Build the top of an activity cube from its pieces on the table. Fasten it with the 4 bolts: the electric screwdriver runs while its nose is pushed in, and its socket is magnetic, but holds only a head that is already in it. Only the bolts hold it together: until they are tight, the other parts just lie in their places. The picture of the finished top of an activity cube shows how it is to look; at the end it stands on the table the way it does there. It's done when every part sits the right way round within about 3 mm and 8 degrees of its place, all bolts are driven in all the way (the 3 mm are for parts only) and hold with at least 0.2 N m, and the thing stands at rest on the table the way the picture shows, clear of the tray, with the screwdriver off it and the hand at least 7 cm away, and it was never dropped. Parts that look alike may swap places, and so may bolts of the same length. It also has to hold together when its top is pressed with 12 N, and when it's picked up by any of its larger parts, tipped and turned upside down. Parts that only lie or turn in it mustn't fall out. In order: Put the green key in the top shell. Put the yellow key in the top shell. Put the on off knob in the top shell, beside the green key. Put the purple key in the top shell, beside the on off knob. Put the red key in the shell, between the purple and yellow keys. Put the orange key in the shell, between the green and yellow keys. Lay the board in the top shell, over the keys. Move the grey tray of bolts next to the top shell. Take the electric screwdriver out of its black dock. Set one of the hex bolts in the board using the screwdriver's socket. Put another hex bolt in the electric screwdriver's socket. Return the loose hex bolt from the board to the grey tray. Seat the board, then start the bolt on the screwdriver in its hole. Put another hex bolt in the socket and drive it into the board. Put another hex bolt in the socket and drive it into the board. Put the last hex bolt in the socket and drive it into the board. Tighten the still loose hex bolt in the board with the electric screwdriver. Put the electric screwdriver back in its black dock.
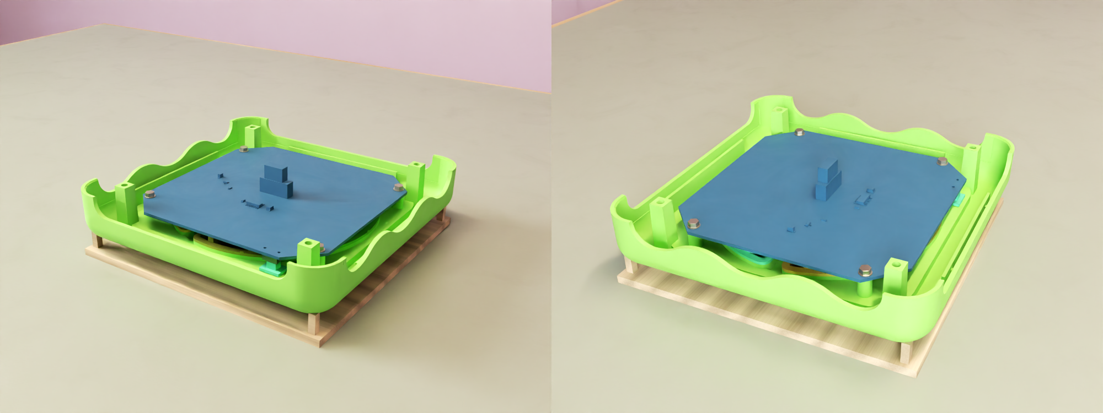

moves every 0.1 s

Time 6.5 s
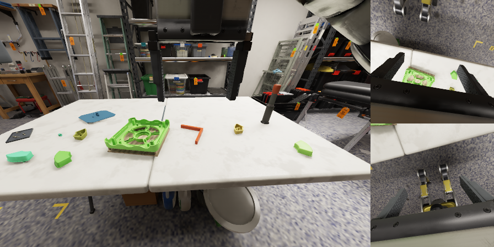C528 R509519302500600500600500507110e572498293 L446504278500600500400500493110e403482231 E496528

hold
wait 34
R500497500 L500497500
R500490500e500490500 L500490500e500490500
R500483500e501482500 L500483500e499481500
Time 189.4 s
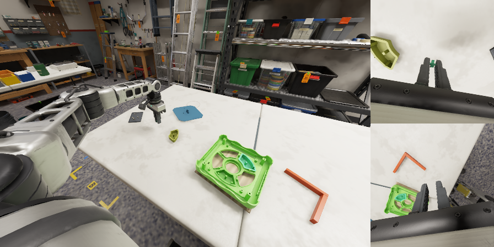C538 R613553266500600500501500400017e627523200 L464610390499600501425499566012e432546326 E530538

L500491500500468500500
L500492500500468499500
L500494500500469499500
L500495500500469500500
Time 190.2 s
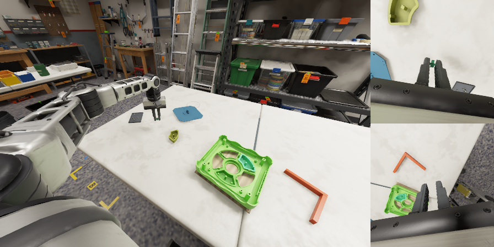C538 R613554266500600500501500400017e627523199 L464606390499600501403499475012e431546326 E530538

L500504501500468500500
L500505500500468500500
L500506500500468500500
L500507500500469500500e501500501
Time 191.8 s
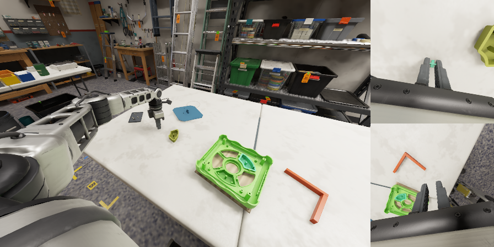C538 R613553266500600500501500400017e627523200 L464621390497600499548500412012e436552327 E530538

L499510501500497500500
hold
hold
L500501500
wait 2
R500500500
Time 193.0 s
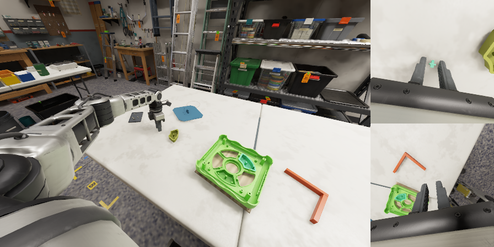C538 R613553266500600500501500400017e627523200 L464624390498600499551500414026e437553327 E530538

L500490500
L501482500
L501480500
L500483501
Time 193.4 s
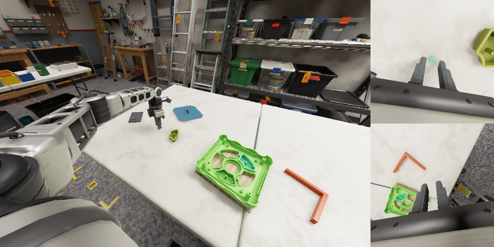C538 R613553266500600500501500400017e627523200 L464618390498600499551500414026e435551327 E530538

L499491501
L500497500
hold
hold
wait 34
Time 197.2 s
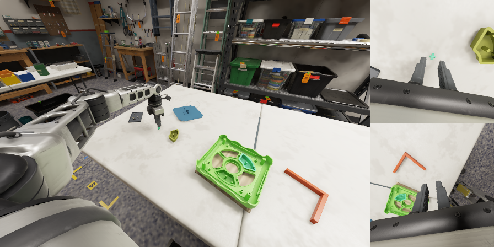C538 R613553266500600500501500400017e627523200 L464615390498600499551500414026e434550327 E530538

L500499500500500500503
L501491501503500495500
L503479501507500488496
L498478499511500481500
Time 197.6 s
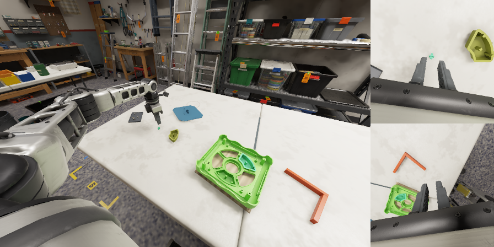C538 R613553266500600500501500400017e627523200 L465609391510599506551500414025e428548325 E530538

L493483496514500475500
L487491492515500472497
L484497489515500472500
L486504491514500474500
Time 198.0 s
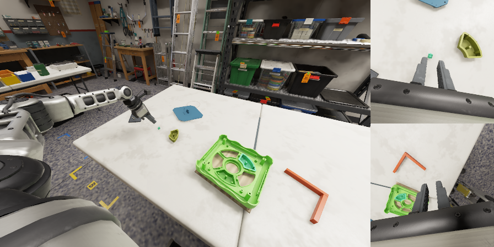C538 R613553266500600500501500400017e627523200 L459606387547584527550499414022e406546310 E530538

L491512495513500477500
L495517498512500480500
L497519500510500483500
L499518501507500488500
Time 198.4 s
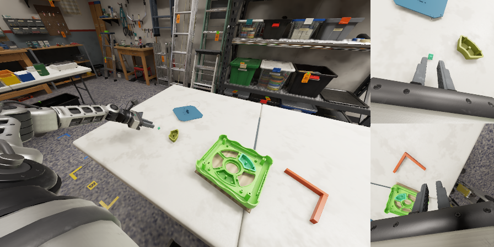C538 R613553266500600500501500400017e627523200 L457614386568562539550500414022e400547303 E530538

L500511501504499494500
hold
hold
hold
hold
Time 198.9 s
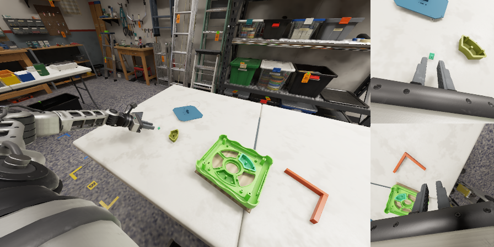C538 R613553266500600500501500400017e627523200 L458615386569559541551500414022e400549303 E530538

hold
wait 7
L501501501
L506504503
L510508506499501499500
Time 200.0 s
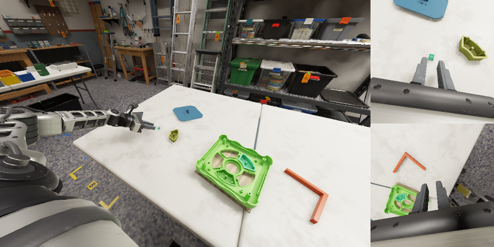C538 R613553266500600500501500400017e627523200 L459617387570559541551500414022e401550303 E530538

L512510508e510517507
L512510508499500500500
L509508505
L506505504
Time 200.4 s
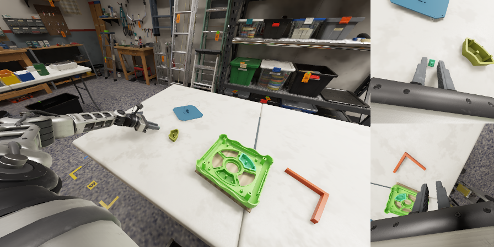C538 R613552266500600500501500400017e627523200 L464620390570559540550498414022e405555306 E530538

L504503502
L501501501
hold
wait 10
L499501500500500500496
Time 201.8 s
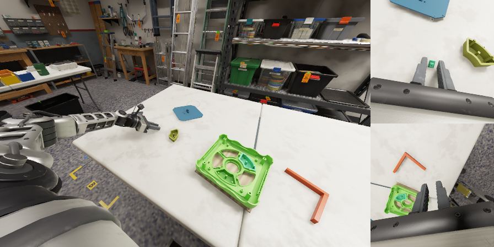C538 R613552266500600500501500400017e627523200 L464620390570559540550498414022e406556307 E530538

hold
L500500499500500500496
hold
L500500500500500500497
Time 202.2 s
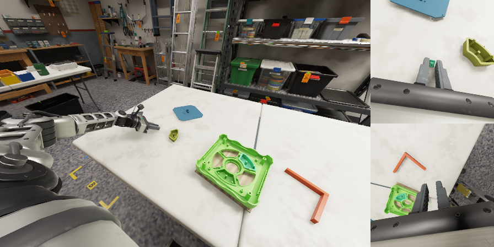C538 R613552266500600500501500400017e627523200 L464620390570559540550498414013e405556307 E530538

hold
hold
hold
L501501501
L502501501
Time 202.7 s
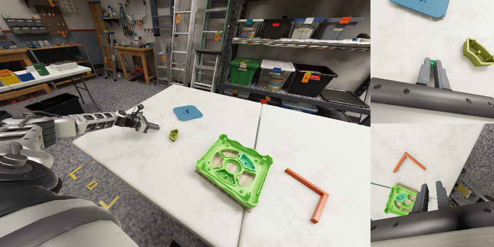C538 R613552266500600500501500400017e627523200 L464620390570559540550498414010e406556307 E530538

L503501501500500500503
hold
hold
L500500501500500500497
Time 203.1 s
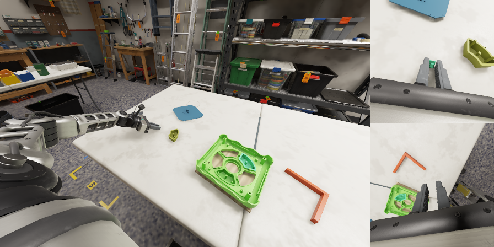C538 R613552266500600500501500400017e627523200 L465621390570559540550498414013e406557307 E530538

hold
L500500500500500500497
hold
hold
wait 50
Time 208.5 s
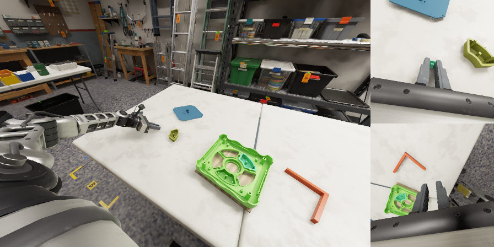C538 R613552266500600500501500400017e627523200 L465621391570559540550498414012e406557307 E530538

L500493500
L500482500
L500469500503504504500
L501459499507509510500
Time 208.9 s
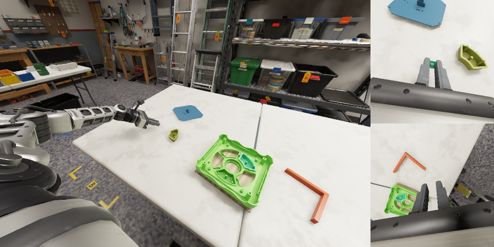C538 R613552266500600500501500400017e627523200 L465611391569561539546504411012e404552306 E530538

L506463493510514514500
L514478484512519517500
L521491479513521518500
L524498477513521518500
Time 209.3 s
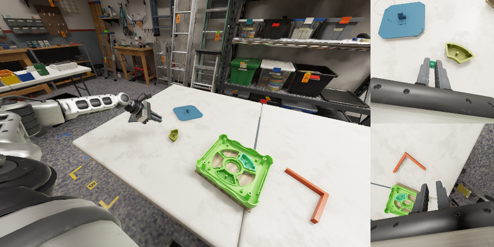C538 R613552266500600500501500400017e627523200 L472602383562572533516529406012e402546306 E530538

L525501475513522517500
L525501474513523517500
L525501474512523517500
L525500475511524516500
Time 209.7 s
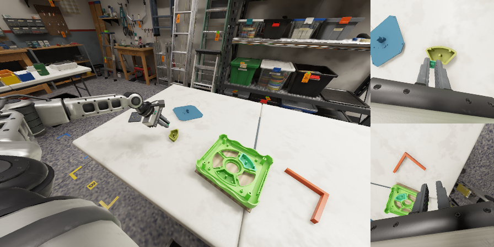C538 R613552266500600500501500400017e627523200 L483603372552581527474545415012e403546307 E530538

L525501475510525515500
L525501475509525515500
L525501474508525515500
L524501474507526515500
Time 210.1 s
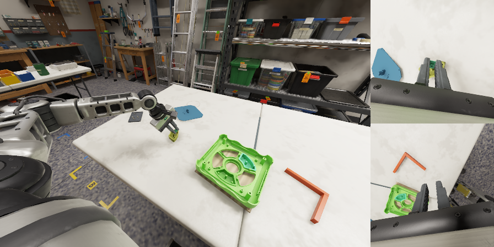C538 R613552266500600500501500400017e627523200 L494603361541589520434545439012e408548312 E530538

L524501474507527515500e521504516
L525501474506527514500
L525500474505527513500
L524500474504527513500
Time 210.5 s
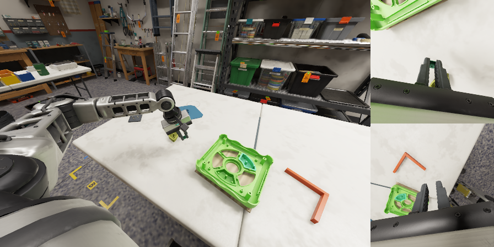C538 R613552266500600500501500400017e627523200 L504603349529595514408531477012e418551319 E530538

L524500474503528512500
L525500474502529511500
L525500474501529511500
L525500475500528510500
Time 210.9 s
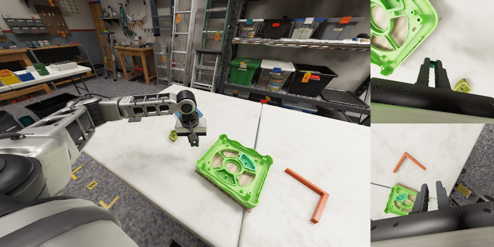C538 R613552266500600500501500400017e627523200 L515603338516598507403515520012e433553325 E530538

L525500475500528510500
L524500476500529510500e541496509
L522504478500527510500
L518509481500522508500
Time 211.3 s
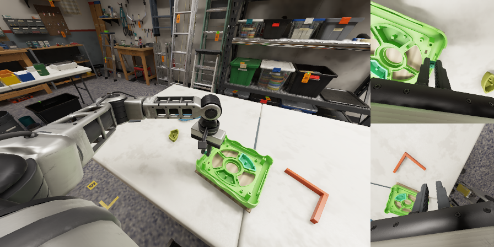C538 R613553266500600500501500400017e627523200 L526605328503600502419501558012e450552329 E530538

L512514488500514505500
L505518495
L501514499
L500506500500500500500
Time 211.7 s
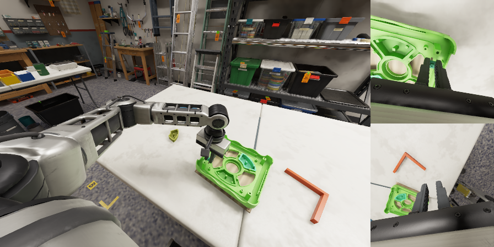C538 R613553266500600500501500400017e627523200 L528611326500600502424499565012e456555329 E530538

hold
hold
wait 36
L500502501
L500504501
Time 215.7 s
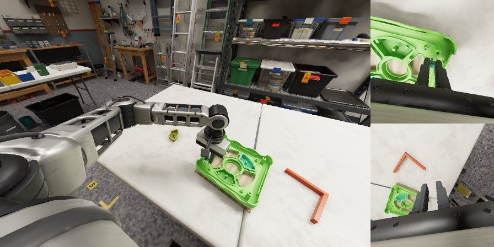C538 R613553266500600500501500400017e627523200 L528611326500600502424499565012e456555329 E530538

L500505500
L500505500499500499500
L500504500
L500504501
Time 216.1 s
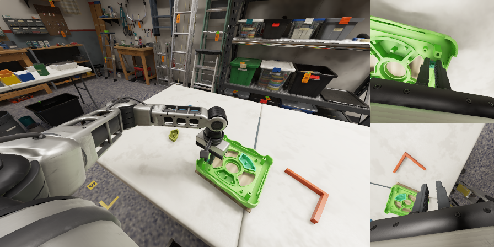C538 R613553266500600500501500400017e627523200 L528613326501600501424500565012e455556329 E530538

L500505500
L500505500
L500505500
L500505500
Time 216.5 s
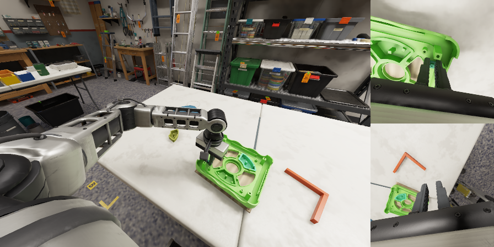C538 R613553266500600500501500400017e627523200 L528615326501600501424500565012e455557328 E530538

L500503500
hold
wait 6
L499500499
hold
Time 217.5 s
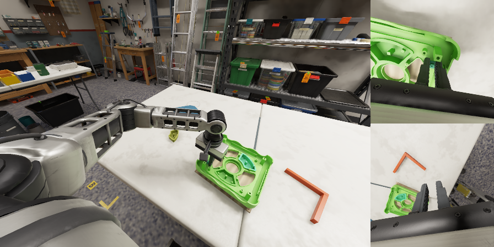C538 R613553266500600500501500400017e627523200 L527616326501600501424500565012e455558328 E530538

hold
hold
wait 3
L500500500500500500508
hold
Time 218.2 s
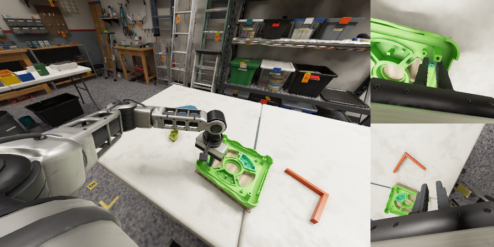C538 R613553266500600500501500400017e627523200 L527616326501600501424500565020e455558328 E530538

hold
L500495500
L500486500
L500481500
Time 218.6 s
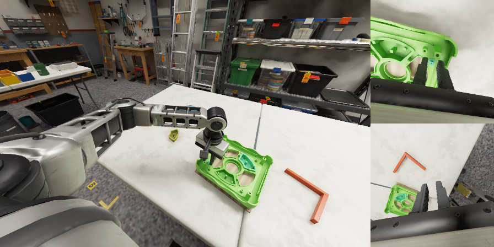C538 R613553266500600500501500400017e627523200 L527612326501600501424500565020e455557328 E530538

L500481500
L500486500
hold
hold
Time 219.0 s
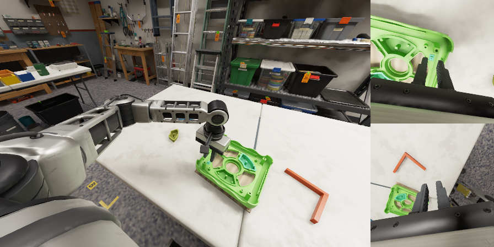C538 R613553266500600500501500400017e627523200 L527608326501600501424500565020e455554329 E530538

hold
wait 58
L499498501500498500503
L497494504500492500500
L492492509500484500496
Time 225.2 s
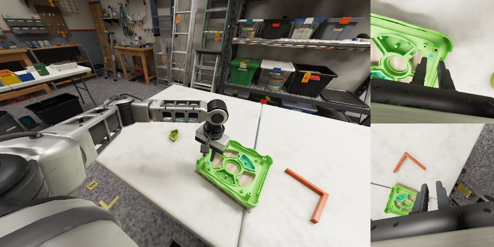C538 R613553266500600500501500400017e627523200 L527607327501600501420500560023e454554329 E530538

L485494516500477500500e485494501
L479497523499472500500
L477499526499470500500
L476500525500469500500
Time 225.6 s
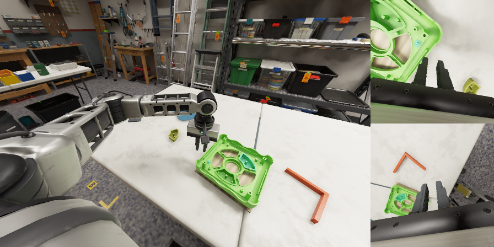C538 R613552266500600500501500400017e627523200 L519604336501600501403500524019e447552329 E530538

L476500525500469500500
L476499526500469500500
L476499525500469500500
L477499525500469500500
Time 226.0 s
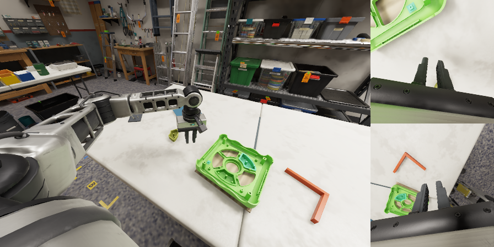C538 R613552266500600500501500400017e627523200 L508604347500600501403501477019e438552327 E530538

L477499526499470500500e487495497
L476498526499470500500
L476498526500469500500
L477499526500469500500
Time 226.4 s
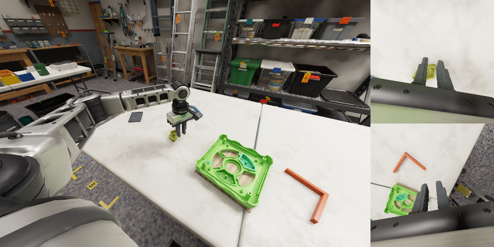C538 R613553266500600500501500400017e627523200 L498604358500600500424500435019e433551326 E530538

L477499526500470500500
L477499525500470501500
L477500525500470501500
L479500523501473500500
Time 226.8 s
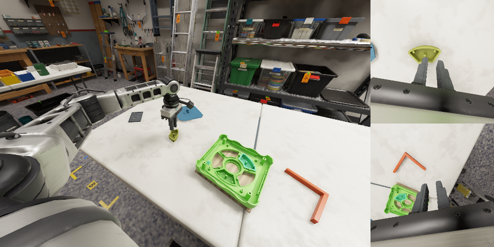C538 R613553266500600500501500400017e627523200 L488603369500600499462499408019e431550325 E530538

L484500517501480500500
L489500511500486500500
L495500506
hold
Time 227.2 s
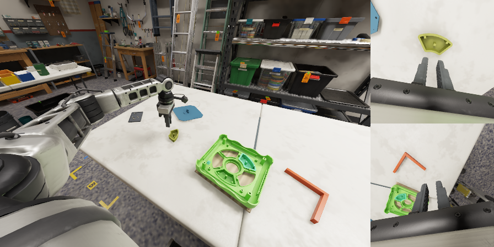C538 R613553266500600500501500400017e627523200 L482603375500600499484499401019e430550325 E530538

hold
hold
hold
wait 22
L502505499e501498501
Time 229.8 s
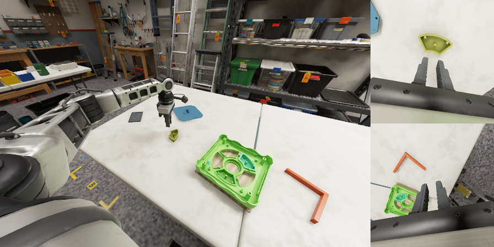C538 R613553266500600500501500400017e627523200 L482603375500600500483500401019e430550325 E530538

L506513498
L509522498
L510528497501501500500
L509528498
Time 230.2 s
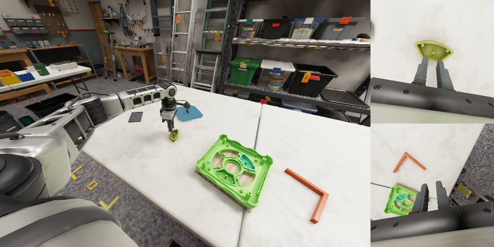C538 R613553266500600500501500400017e627523200 L486612374500600500482500402019e432553325 E530538

L506524499
L503518500
L501514499
L500509500
